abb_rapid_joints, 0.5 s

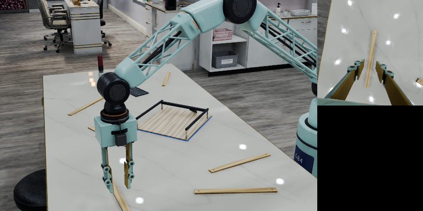R joints -8 52 72 0 56 90, 975 129 74, 0 0 -100, -99 -13 0, 48. Torso joints 7. Base. Camera 1134 1190 786, -25 -89 -38, -96 28 -1
MoveAbsJ [-7.7,52.0,72.4,0.1,55.5,90.2], vmax, fine, tool0;
g_MoveTo 47.7;
Set_torso [7.5];
Set_base [0.0,0.0,0.0];

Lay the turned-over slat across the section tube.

MoveAbsJ [-7.7,52.9,73.1,0.2,53.9,90.2], vmax, fine, tool0;
g_MoveTo 37.7;
